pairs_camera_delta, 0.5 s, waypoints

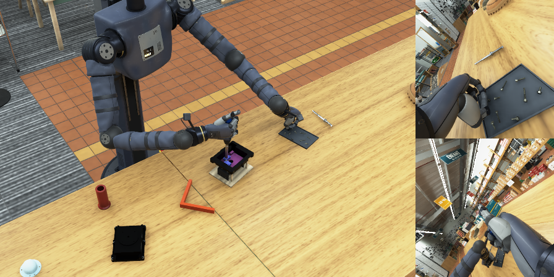R 105 -93 1813, 58 -62 53, 80 32 -50, 0, tips 70 92 80, 21 38 76, 5 31 68, -11 30 67, -28 41 75. L 371 -45 2149, 3 72 69, -68 52 -52, 0, tips 17 -40 106, 21 -50 107, 7 -45 62, -10 -43 56, -22 -42 51. Base. Camera 1415, -1 -74 -67

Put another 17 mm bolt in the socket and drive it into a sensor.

R: position x=+0 y=-1 z=+0 rotation rx=-0.3 ry=-0.1 rz=+0.1 thumb thumb_x=-6 thumb_y=+3 thumb_z=+0 index index_x=+0 index_y=+1 index_z=-4 middle middle_x=+0 middle_y=+2 middle_z=-6 ring ring_x=+0 ring_y=+1 ring_z=-4 little little_x=+0 little_y=+0 little_z=-3 | L: position x=+0 y=-10 z=-8 thumb thumb_x=+1 thumb_y=-6 thumb_z=-3 index index_x=+0 index_y=+5 index_z=-2 middle middle_x=+0 middle_y=+0 middle_z=+0 ring ring_x=+0 ring_y=+0 ring_z=+0 little little_x=+0 little_y=+0 little_z=+0 | base forward=+0 left=+0 turn_left=+0.0
